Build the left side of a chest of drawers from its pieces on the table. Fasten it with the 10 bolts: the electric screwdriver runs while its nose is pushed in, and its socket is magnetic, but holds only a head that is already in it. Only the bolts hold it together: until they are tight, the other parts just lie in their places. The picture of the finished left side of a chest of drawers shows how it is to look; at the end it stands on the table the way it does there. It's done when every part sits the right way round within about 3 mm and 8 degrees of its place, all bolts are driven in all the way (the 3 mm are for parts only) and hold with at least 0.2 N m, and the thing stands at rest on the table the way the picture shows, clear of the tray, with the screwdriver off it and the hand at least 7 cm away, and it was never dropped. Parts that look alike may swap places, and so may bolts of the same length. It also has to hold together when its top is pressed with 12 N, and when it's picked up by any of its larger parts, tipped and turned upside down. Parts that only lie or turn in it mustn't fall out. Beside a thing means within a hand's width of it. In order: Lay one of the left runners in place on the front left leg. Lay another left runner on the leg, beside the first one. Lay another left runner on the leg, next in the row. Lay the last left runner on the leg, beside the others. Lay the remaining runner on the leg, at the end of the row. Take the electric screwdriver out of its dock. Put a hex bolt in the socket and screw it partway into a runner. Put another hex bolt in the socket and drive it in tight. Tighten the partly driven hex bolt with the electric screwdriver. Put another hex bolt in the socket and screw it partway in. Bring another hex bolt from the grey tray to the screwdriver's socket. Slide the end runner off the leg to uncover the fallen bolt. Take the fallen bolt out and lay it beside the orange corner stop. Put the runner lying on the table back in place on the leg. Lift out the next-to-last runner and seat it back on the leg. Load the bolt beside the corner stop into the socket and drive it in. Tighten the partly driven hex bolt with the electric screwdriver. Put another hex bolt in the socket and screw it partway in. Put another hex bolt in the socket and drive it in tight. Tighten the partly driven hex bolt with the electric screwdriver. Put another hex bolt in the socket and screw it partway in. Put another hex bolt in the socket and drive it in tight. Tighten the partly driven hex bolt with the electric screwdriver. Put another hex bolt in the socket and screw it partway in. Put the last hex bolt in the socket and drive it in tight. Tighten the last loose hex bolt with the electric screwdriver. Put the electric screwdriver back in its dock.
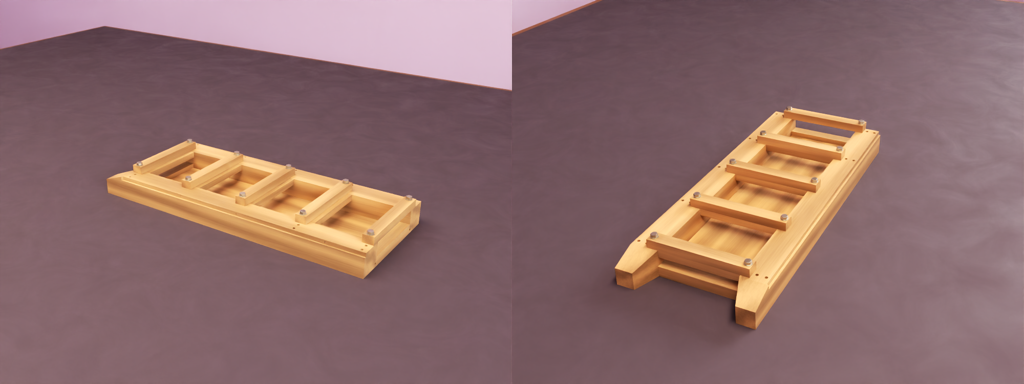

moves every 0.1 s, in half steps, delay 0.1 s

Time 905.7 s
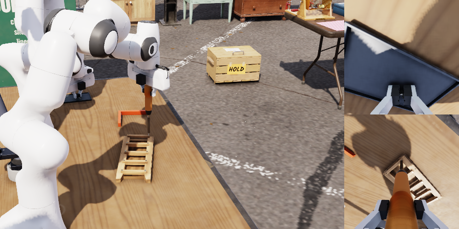C525 R478676669501600502574501433034e435585563 L383730780500600500568500573006e362580739

L500500500
hold
hold
L500496500
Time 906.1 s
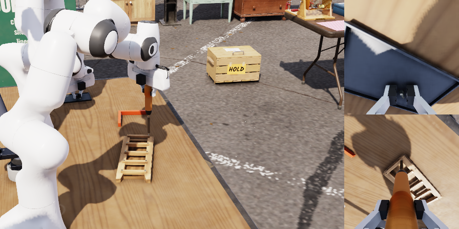C525 R478676669501600502574501433034e435585563 L383730780500600500568500574013e362580739

L500492500
L500488500
L500486500500500500497
L507486495500500500507
